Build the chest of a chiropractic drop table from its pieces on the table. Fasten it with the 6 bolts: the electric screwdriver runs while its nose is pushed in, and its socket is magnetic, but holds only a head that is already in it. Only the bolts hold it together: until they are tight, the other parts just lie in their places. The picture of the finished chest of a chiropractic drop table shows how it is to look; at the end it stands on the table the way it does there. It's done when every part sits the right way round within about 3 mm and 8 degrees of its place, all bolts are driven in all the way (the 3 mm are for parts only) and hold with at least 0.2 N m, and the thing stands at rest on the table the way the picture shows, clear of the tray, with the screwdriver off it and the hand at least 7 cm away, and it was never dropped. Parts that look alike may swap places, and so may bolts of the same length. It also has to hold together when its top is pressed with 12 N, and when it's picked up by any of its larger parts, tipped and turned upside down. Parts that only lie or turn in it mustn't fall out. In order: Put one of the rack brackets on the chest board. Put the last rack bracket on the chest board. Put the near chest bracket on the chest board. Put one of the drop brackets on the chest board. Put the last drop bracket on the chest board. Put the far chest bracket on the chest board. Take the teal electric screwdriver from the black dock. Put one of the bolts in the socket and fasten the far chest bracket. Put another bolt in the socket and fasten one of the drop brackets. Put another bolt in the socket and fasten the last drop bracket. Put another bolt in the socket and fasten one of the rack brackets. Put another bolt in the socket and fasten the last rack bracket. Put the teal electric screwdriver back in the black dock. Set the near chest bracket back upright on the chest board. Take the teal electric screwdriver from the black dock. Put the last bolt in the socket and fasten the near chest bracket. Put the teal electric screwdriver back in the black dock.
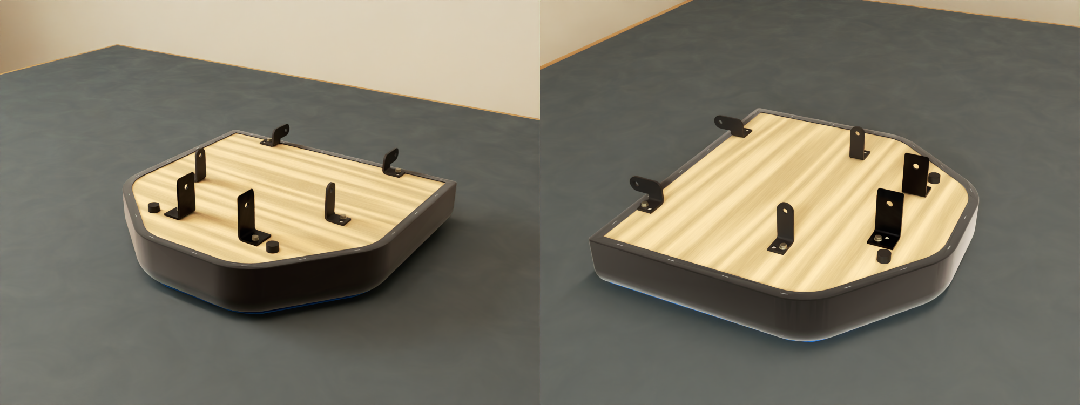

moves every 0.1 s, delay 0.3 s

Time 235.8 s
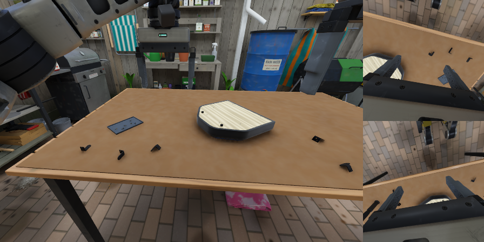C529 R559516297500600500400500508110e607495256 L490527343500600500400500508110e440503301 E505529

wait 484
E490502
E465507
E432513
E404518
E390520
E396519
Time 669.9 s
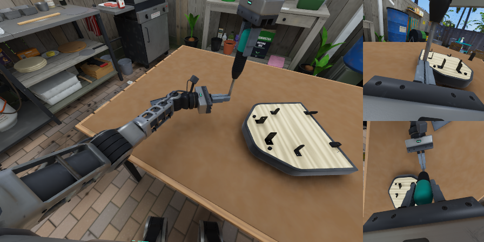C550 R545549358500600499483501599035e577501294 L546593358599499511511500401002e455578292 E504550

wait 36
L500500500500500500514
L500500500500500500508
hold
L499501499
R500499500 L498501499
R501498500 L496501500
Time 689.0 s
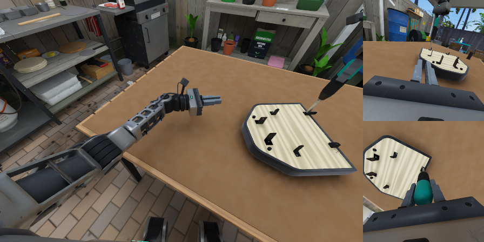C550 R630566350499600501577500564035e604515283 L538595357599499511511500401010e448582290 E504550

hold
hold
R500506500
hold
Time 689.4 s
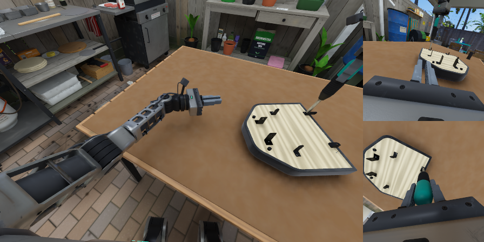C550 R630566350499600501577500564035e604515283 L538595357599499511511500401010e448582290 E504550

hold
hold
R500506500
hold
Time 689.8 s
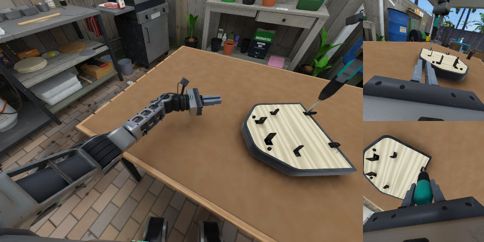C550 R630566350499600501577500564035e604515283 L538595357599499511511500401010e448582290 E504550

hold
R501507500
hold
hold
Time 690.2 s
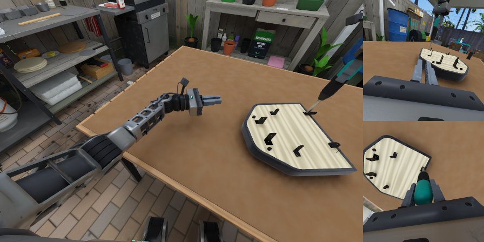C550 R630567350499600501577500564035e604515283 L538595357599499511511500401010e448582290 E504550

hold
hold
hold
hold
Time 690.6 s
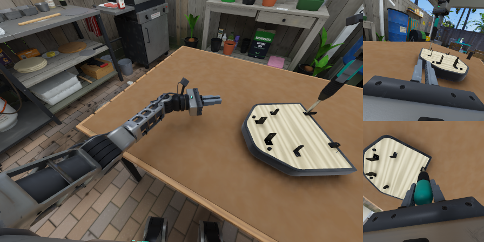C550 R630567350499600501577500564035e604515283 L538595357599499511511500401010e448582290 E504550

hold
hold
hold
R501506501
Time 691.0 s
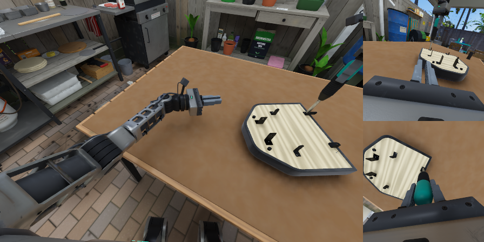C550 R630567350499600501577500564035e604516283 L538595357599499511511500401010e448582290 E504550

hold
hold
R500506500
hold
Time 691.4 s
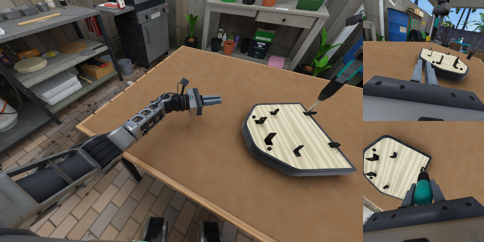C550 R630567350499600501577500564035e604516284 L538594357599499511511500401010e448582290 E504550

hold
hold
hold
hold
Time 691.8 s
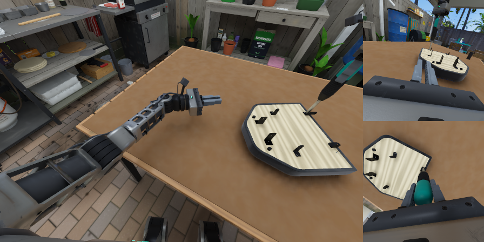C550 R630567350499600501577500564035e604516283 L538594357599499511511500401010e448582290 E504550

hold
hold
hold
hold
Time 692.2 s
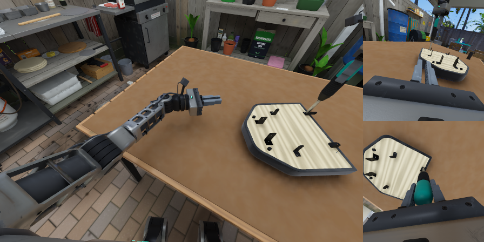C550 R630567350499600501576500565035e604516283 L538594357599499511511500401010e448582290 E504550

hold
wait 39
R501503500 L500498501
R501499500 L501495501
R501493500 L501490500
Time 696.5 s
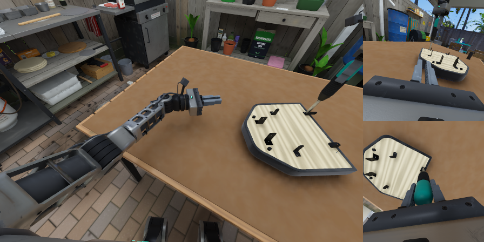C550 R630567350499600501577500564035e604516283 L538595357599499511511500401010e448582290 E504550

R501487500 L500486499
R501476497 L499484499
R500467494 L499483499
R499464488 L499484500
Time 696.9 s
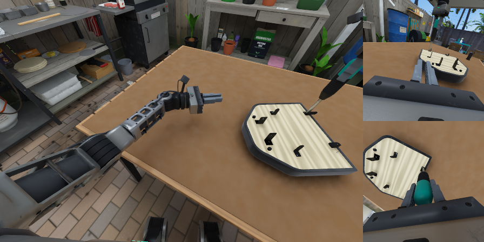C550 R630565350498600500577501564035e603515283 L538590357599499511511500401010e446582290 E504550

R498461482 L499487501
R498458477 L499490500
R498456475e509477476 L500494500
R498455474 L500498500
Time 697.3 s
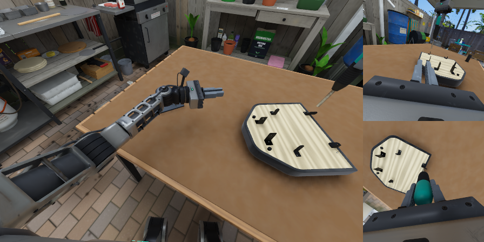C550 R630552346499600500577500564035e604510281 L538584357599499511511500401010e444581290 E504550

R497456474
R497460477
R497467481
R498478487
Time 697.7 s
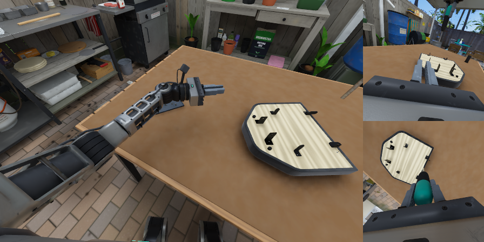C550 R630530334499600501577500564035e609498268 L538582357599499511511500401010e443580291 E504550

R499487492
L500500500
hold
R499499500
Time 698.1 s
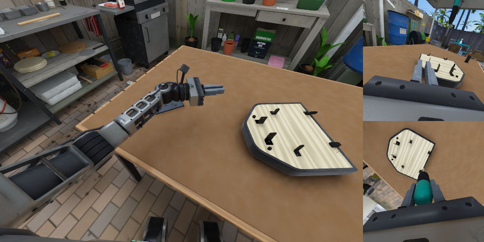C550 R629520328499600501577500564035e609494265 L538582357599499511511500401010e443580291 E504550

hold
hold
hold
B501500498
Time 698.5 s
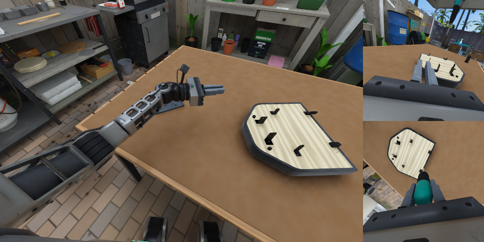C550 R629520328499600501577500564035e609494264 L538582357599499511511500401010e443580291 E504550

R504499496500501500500 L504500499500501500500 B503500487
R511499486500503500500 L514500496500503500500 B507500470
R520499474500506500500 L527499491500506500500 B511499453
R524499469500507500500 L531499488500507500500 B514499442
R519499473500505500500 L526500490500505500500 B515499439
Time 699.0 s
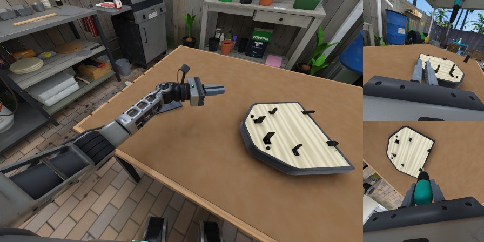C550 R631520325499600500578500563035e611494262 L541582356600499509509500400010e445579292 E504550

R509498484500503500500 L514500495500503500500 B514500444
R499498498500500500500 L500500500500500500500 B511500455
R490498513500497500500 L487500505500497500500 B507500470
R482498525500495500500 L475500509500495500500
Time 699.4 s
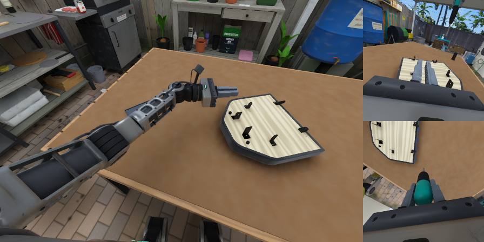C550 R638520315499600501583500556035e616497253 L551582352600499500500500400010e454576294 E504550

R477498530500494500500 L470500510500494500500
R478498526500494499500 L473500508500494500500
R487498515 L484500505
R496499505500499500500 L494500501
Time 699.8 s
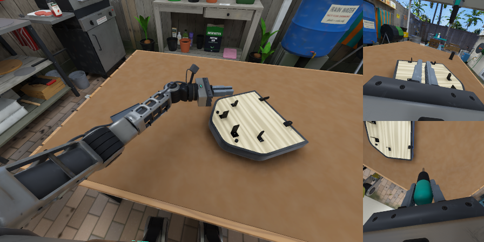C550 R632520323499600501579501561035e612495261 L542582356600499507507500400010e446579292 E504550

R500499501
L500500500
R498498501 L499500500
L499499500
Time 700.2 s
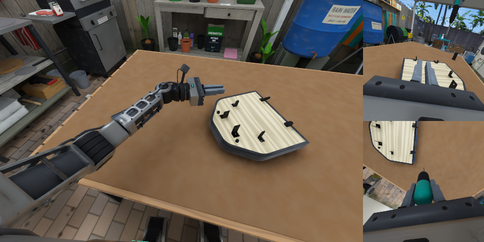C550 R629520328499600500577500564035e609494264 L538582357600499510510500400010e443580291 E504550

hold
hold
hold
hold
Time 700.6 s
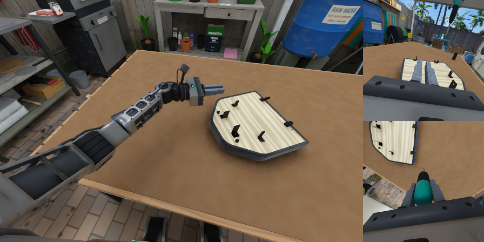C550 R629520328499600500577500564035e609494265 L538582357600499510510500400010e443580291 E504550

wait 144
L498500499498500501500
L495500499495500502500
L489501500490499504500
L482502500482498507500
L476504499475498510500
L471504500471496512500
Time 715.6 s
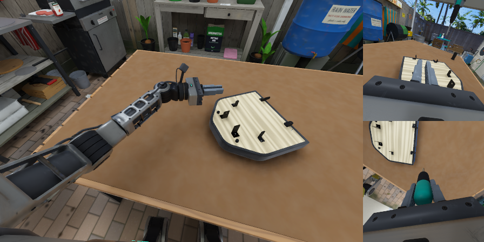C550 R629520328499600500577500564035e609494265 L535582357599503510511492401010e439579292 E504550

L468504500468494512500
L466506500468492513500
L465507499468490513500
L465507499468488513500
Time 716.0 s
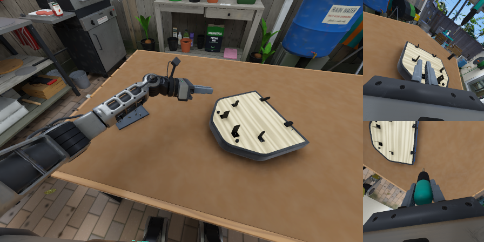C550 R629520328499600500577500564035e609494265 L525584357597522511519460410010e428574294 E504550

L465508500469486514500
L465508501470484514500
L465509500470482514500
L464510499471481514500
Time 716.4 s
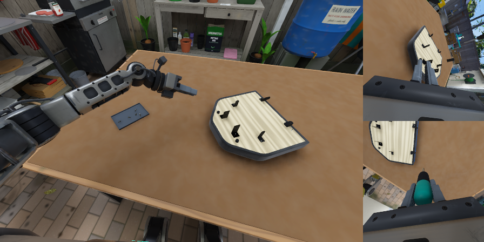C550 R629520328499600500577500564035e609494265 L508587357587548510546428448010e412559297 E504550

L463510499473479514500
L462511499475477515500
L462511499476475515500
L464510499478474515500
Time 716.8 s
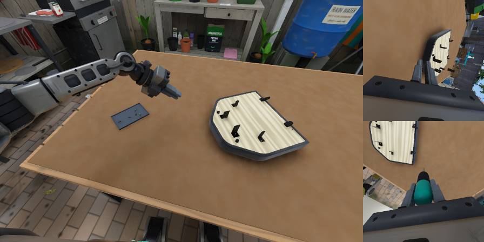C550 R629520328499600500577500564035e609494265 L492591356572569508569428497010e405549298 E504550

L464510499480473515500
L463511499481472515500
L463511499483471515500
L464510500486471515500
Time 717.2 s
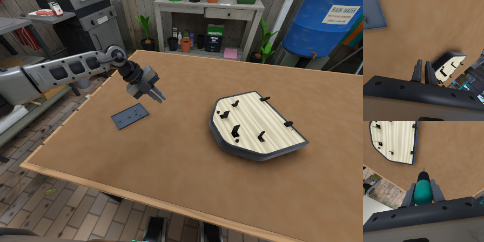C550 R629520328499600500577500564035e609494265 L476596356551586506574452547010e402542297 E504550

L464510500488470515500
L464512500490469516500
L464514500492470515500
L466516500494471514500
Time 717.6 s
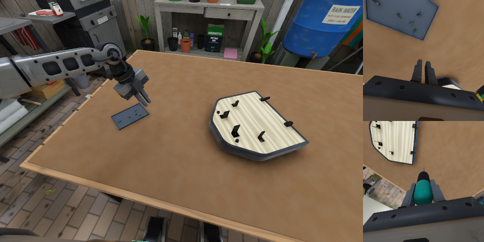C550 R629520328499600500577500564035e609494265 L460601356528596504552481583010e401538297 E504550

L470520499495475513500
L478522499497482510500
L486521500498489506500
L494517499499495503500
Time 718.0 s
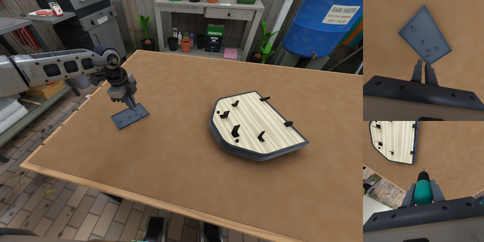C550 R629520328499600500577500564035e609494265 L445608356506600501514498599010e401537298 E504550

L498511499500498501500
hold
L499501500
L500500500
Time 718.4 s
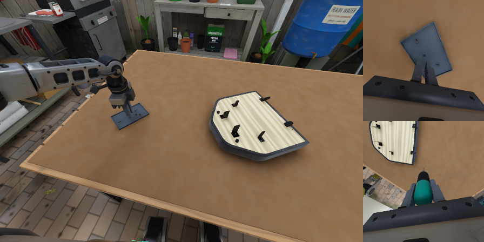C550 R629520328499600500577500564035e609494265 L442615356500600500503500600010e403540299 E504550

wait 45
L500501500
L500503500
L500506500500499500500
L500509500500498500500
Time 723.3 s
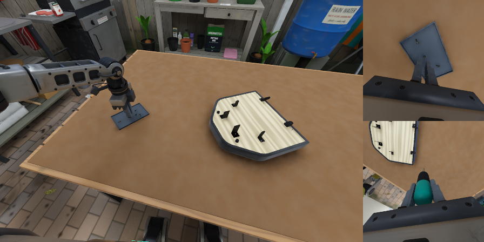C550 R629520328499600500577500564035e609494265 L442616356500600500503500600010e403540299 E504550

L501510500
L501510499500499500500
L500507499
L500504500
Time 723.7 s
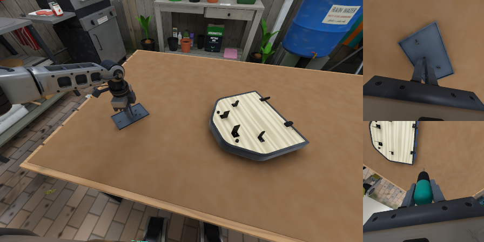C550 R629520328499600500577500564035e609494265 L442619356500600500502500600010e404542299 E504550

L500502500
hold
L500501500500500500491
hold
hold
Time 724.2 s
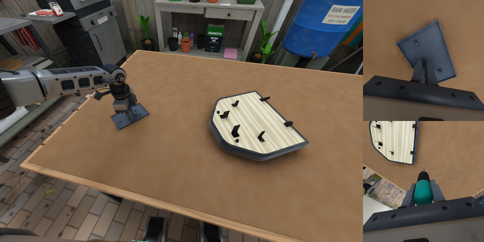C550 R629520328499600500577500564035e609494265 L442621356500600500501500600010e404543299 E504550

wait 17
R499499500
R496499501 L500498499
R491499503 L501493499500501499500
R485499504 L503486500501504498500
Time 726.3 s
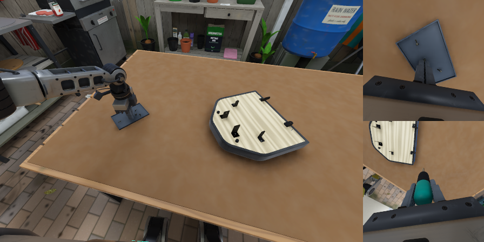C550 R629520328499600500577500564035e609494265 L442621356500600500501500600002e404543299 E504550

R479500505 L506481499501508497500
R472502507 L510480498502515494500
R466504508 L514482498503522490500
R462505508 L518486498504528488500e492496495
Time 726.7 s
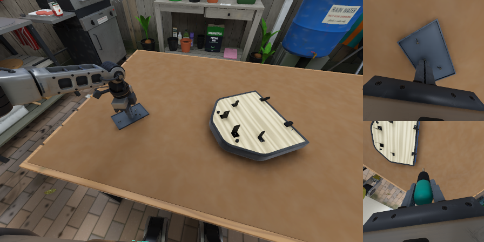C550 R625520329499600500577500564035e609494265 L443618355501600501504499600002e403541298 E504550

R461506508 L521490498506532487500
R460507507 L523492498509533486500
R460507506e495496505 L522493498511532486500
R461507506 L522492498512532486500
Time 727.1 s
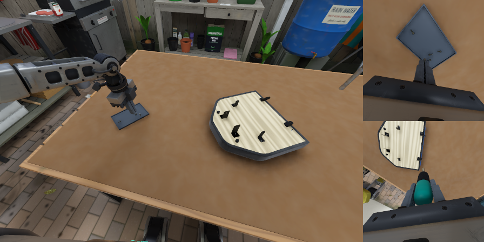C550 R609522333500600500577500564035e608494266 L450610355517599503540491591002e399539296 E504550

R462508506 L522492498514531487500
R461508506 L521493497516530487500
R460507505 L520493497517530487500
R460508505e487495510 L520493497519529487500
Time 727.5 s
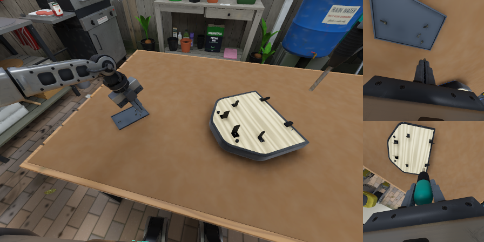C550 R592526336500600500577500564035e606493269 L460607354539592505573466559002e397542294 E504550

R461509505 L521493498521527488500
R461508505 L522493497522526488500
R461508505 L522494496523525488500
R460509505 L521495496525524488500
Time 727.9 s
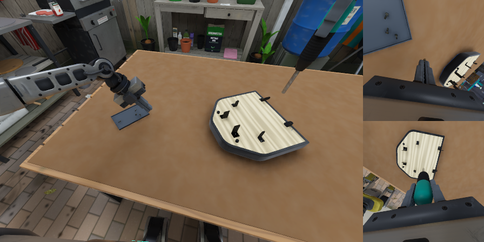C550 R574531338499600500577500564035e600491274 L469603353558581507580441512002e395547291 E504550

R460510505 L521495497526523488500
R460510506e478497514 L521494497528521488500
R460509507 L521494497529519488500
R461509505 L520495497530518489500
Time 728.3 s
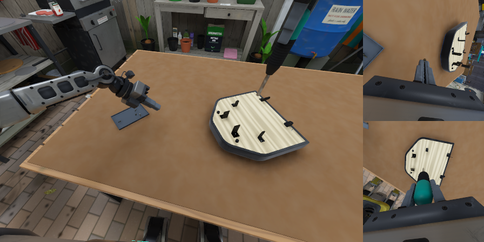C550 R557535341499600500577500564035e593491280 L478601351574566508564433461002e396554288 E504550

R462509504 L520495497531517489500
R462508504 L521495497532515489500
R462508504 L520496497532513489500
R463509504 L520497498528511490500
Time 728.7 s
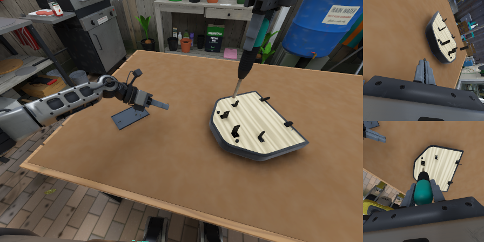C550 R540540343500600500577500564035e582491287 L487599350587548510536451420002e399564285 E504550

R464509504 L522498498524508492500
R465508504 L522498499517505495500
R468508503e472503507 L520499500510503497500
R473507503 L516499500
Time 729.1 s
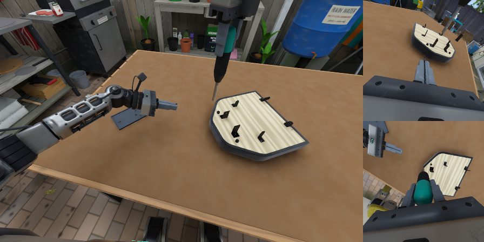C550 R525544345500600500577500564035e573492291 L495597349595531510516483403002e404572283 E504550

R479505503 L512500500
R485503501 L507499500
R491501500 L504500501
R496499500
